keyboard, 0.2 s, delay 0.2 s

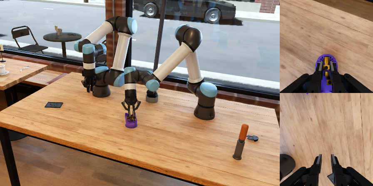R -306 703 1513, -1 100 0, -55 -1 -83, 24. L -22 812 1396, 8 87 -49, -99 2 -14, 16. Camera 1664, 2 43 90, 100 -4 0

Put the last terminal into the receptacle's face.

L> f5 s1 x7
